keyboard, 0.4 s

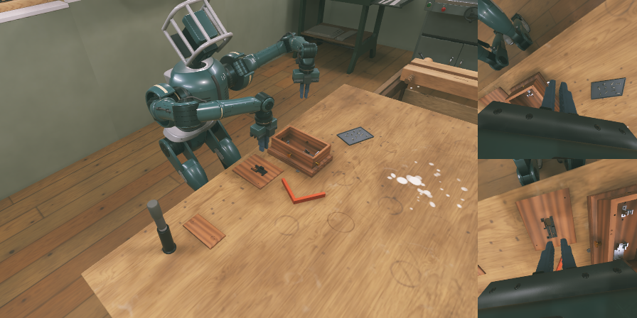R 67 778 992, 1 100 -1, 71 0 70, 15. L 270 703 1275, 0 100 0, 100 0 2, 9. Base. Camera 905, -3 65 76, 100 5 0

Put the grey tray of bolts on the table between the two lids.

B 0 50 0.0
